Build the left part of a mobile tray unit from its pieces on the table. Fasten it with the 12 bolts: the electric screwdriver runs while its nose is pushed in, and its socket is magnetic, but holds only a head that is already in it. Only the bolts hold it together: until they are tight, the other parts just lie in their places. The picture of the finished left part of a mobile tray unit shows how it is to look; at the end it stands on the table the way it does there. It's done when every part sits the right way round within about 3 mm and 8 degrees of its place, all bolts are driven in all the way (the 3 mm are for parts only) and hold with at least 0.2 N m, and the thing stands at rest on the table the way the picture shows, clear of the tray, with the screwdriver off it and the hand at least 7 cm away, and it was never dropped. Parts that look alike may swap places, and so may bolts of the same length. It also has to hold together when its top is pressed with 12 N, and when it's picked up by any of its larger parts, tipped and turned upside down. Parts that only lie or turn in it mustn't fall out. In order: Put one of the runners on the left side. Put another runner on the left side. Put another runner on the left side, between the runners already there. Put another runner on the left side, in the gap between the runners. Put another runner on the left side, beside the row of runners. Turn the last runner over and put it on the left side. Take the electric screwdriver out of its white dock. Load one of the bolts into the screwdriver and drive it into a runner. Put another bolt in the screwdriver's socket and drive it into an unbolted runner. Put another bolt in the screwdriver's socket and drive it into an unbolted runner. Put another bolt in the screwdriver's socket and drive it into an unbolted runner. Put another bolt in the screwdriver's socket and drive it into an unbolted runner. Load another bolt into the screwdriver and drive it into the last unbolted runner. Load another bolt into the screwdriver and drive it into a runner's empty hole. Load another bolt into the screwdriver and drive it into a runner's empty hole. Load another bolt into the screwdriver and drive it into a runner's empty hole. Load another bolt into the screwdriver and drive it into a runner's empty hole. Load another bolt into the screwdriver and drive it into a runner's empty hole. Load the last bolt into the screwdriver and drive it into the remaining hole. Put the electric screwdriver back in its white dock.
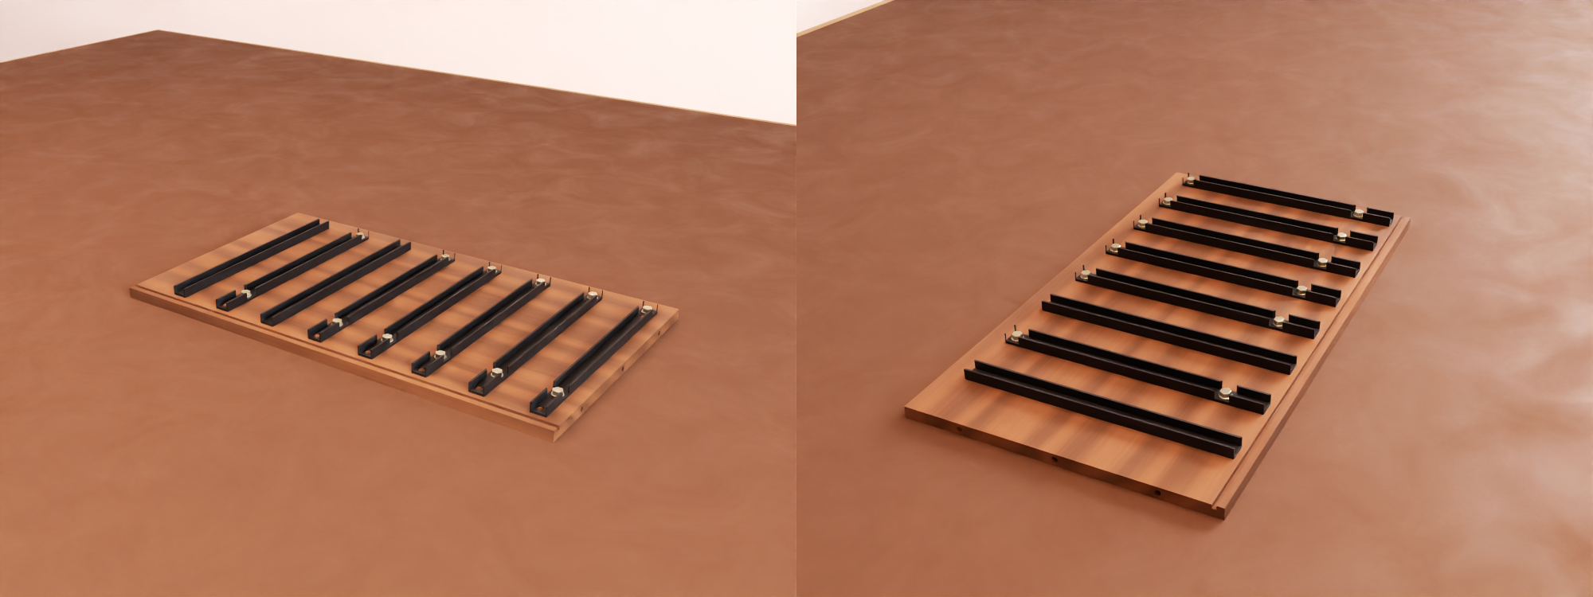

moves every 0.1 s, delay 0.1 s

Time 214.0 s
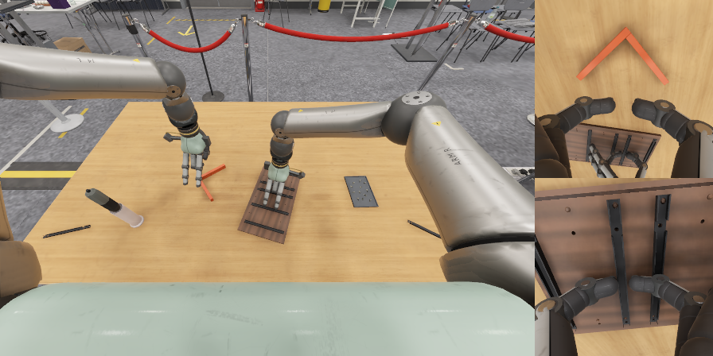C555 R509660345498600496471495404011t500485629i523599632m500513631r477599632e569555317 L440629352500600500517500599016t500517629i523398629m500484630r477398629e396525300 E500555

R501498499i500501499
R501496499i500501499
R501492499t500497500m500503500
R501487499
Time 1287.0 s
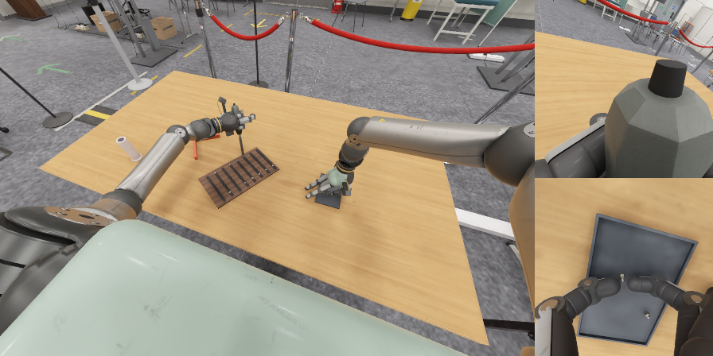C555 R563659335495599488400495499006t500487629i523603629m500511630r477598633e596548287 L481621411578516561562467429000t500504640i523533549m500518574r477533549e400609294 E520555

Li494455472m505471447r506453471
Li494455472m505471447r506453471
Li494455472m505471447r506453471
Li494455472m505471447r506453471
Li494455472m505471447r506453471
Li494455472m505471447r506453471
Li494455472m505471447r506453471
Li494455472m505471447r506453471
Li494455472m505471447r506453471
Li494455472m505471447r506453471
Li494455472m505471447r506453471
Li494455472m505471447r506453471
Li494455472m505471447r506453471
Li494455472m505471447r506453471
Li494455472m505471447r506453471
Li494455472m505471447r506453471
Li494455472m505471447r506453471
Li494455472m505471447r506453471
Li494455472m505471447r506453471
Li494455472m505471447r506453471
Li494455472m505471447r506453471
Li494455472m505471447r506453471
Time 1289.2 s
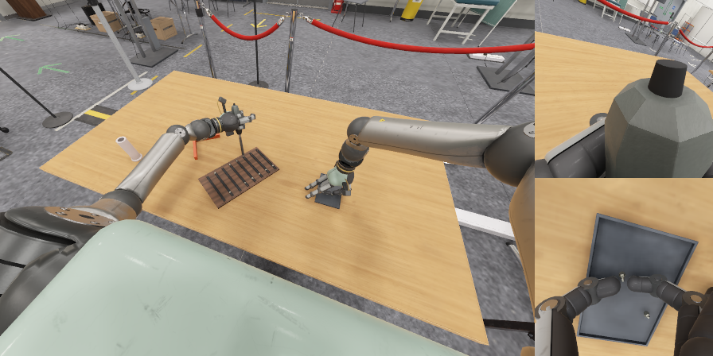C555 R563659335495599488400495499006t500487629i523603629m500511630r477598633e596548287 L481621411578516561562467429000t500504640i523533549m500518574r477533549e400609294 E520555

Li494455472m505471447r506453471
Li494455472m505471447r506453471
Li494455472m505471447r506453471
Li494455472m505471447r506453471
Li494455472m505471447r506453471
Li494455472m505471447r506453471
Li494455472m505471447r506453471
Li494455472m505471447r506453471
Li494455472m505471447r506453471
Li494455472m505471447r506453471
Li494455472m505471447r506453471
Li494455472m505471447r506453471
Li494455472m505471447r506453471
Li494455472m505471447r506453471
Li494455472m505471447r506453471
Li494455472m505471447r506453471
Li494455472m505471447r506453471
Li494455472m505471447r506453471
Li494455472m505471447r506453471
Li494455472m505471447r506453471
Li494455472m505471447r506453471
Li494455472m505471447r506453471
Li494455472m505471447r506453471
Li494455472m505471447r506453471
Li494455472m505471447r506453471
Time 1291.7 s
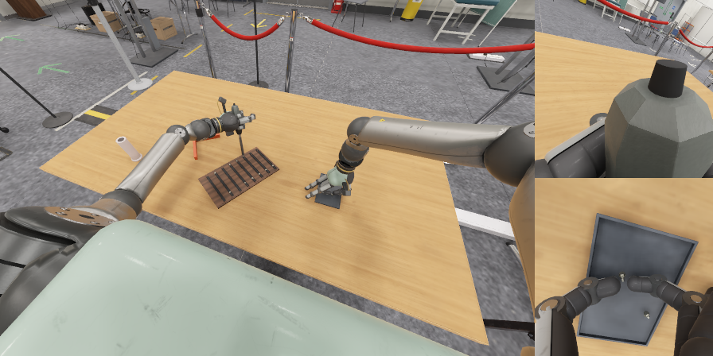C555 R563659335495599488400495499006t500487629i523603629m500511630r477598633e596548287 L481621411578516561562467429000t500504640i523533549m500518574r477533549e400609294 E520555

Li494455472m505471447r506453471
Li494455472m505471447r506453471
Li494455472m505471447r506453471
Li494455472m505471447r506453471
Li494455472m505471447r506453471
Li494455472m505471447r506453471
Li494455472m505471447r506453471
Li494455472m505471447r506453471
Li494455472m505471447r506453471
Li494455472m505471447r506453471
Li494455472m505471447r506453471
